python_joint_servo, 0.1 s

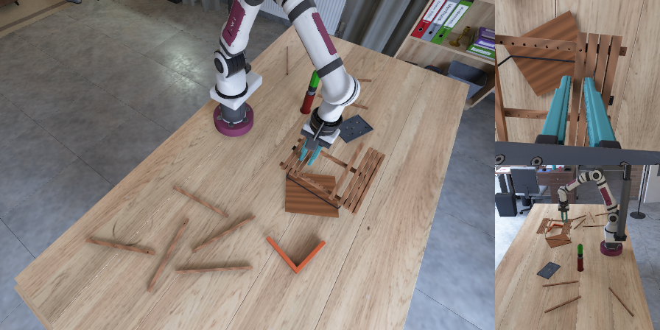R joints 15 20 105 -22 63 -118, 363 -116 183, 0 -7 -100, -100 3 0, 17. Camera 410 -489 725, -28 41 -87, 82 57 0
arm.servo_j([0.264, 0.347, 1.836, -0.384, 1.103, -2.057])
arm.gripper.move(0.017)

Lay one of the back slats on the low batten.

arm.servo_j([0.267, 0.341, 1.832, -0.388, 1.114, -2.063])
arm.gripper.move(0.025)
